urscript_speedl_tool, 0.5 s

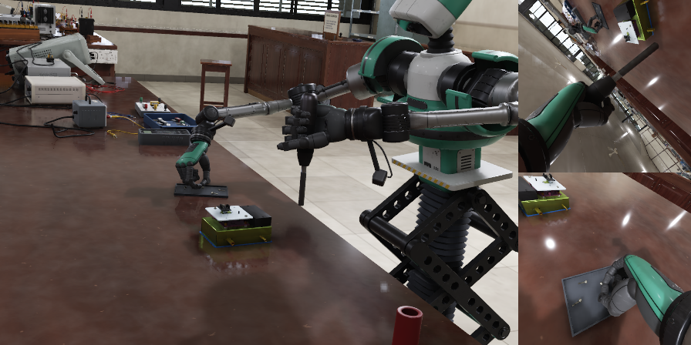R -121 533 1752, 29 94 -17, -62 5 -78, 0, tips 18 40 106, 19 53 107, 7 44 67, -10 42 59, -21 41 54. L 51 253 1210, -96 10 -28, 26 -18 -95, 0, tips 35 -64 103, 20 -40 66, 5 -39 66, -10 -34 61, -22 -33 59. Base. Camera 540, 2 26 97, 100 -8 0

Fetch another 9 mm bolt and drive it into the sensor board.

speedl(in_tool([0.005, -0.001, -0.010, 0.00, 0.00, 0.00]), a=5) # right
rq_move(255) # right
set_thumb([0.000, 0.000, 0.000]) # right
set_index([0.000, 0.000, 0.000]) # right
set_middle([0.000, 0.000, 0.002]) # right
set_ring([0.000, 0.000, 0.000]) # right
set_little([0.000, 0.000, 0.000]) # right
speedl(in_tool([0.000, 0.000, 0.000, 0.00, 0.00, 0.00]), a=5) # left
rq_move(255) # left
set_thumb([0.000, 0.000, 0.000]) # left
set_index([0.000, 0.000, 0.000]) # left
set_middle([0.003, 0.000, -0.002]) # left
set_ring([0.002, 0.000, 0.000]) # left
set_little([0.000, 0.000, 0.000]) # left
set_base([0.000, 0.000, 0.000])
